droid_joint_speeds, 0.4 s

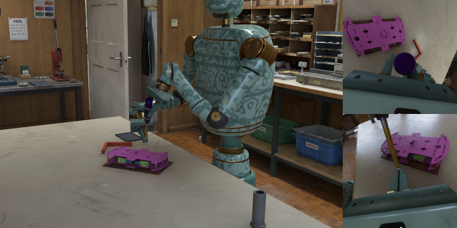R joints 2 28 -14 99 103 -73 126, 396 -139 67, 23 83 -50, 96 -27 0, 2. L joints 36 -3 -51 113 62 -134 125, 418 -63 217, 42 -26 -87, 20 -91 37, 31. Torso joints 365. Base. Camera 1194 1558 626, -47 -85 -23, -88 48 1

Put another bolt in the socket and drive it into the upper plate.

[0.00, 0.01, 0.00, 0.01, 0.00, 0.00, 0.01, 1.00, 0.00, 0.01, -0.03, -0.03, -0.05, 0.08, -0.03, 1.00, 0.000, 0.000, 0.000, 0.000]
